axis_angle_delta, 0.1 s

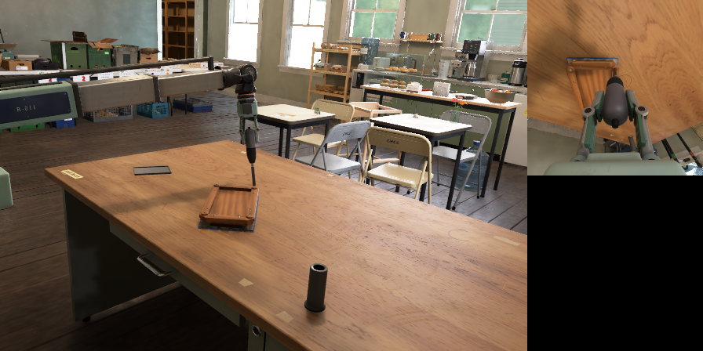R 916 -186 213, -2 -23 -97, 75 -65 14, 34. Base. Camera -147 -1303 578, 68 66 -31, 71 -70 6

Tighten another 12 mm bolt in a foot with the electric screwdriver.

position: -0.1 -1.1 0.0; rotation: 1.00 -0.01 0.00 3.6; gripper: 2.4
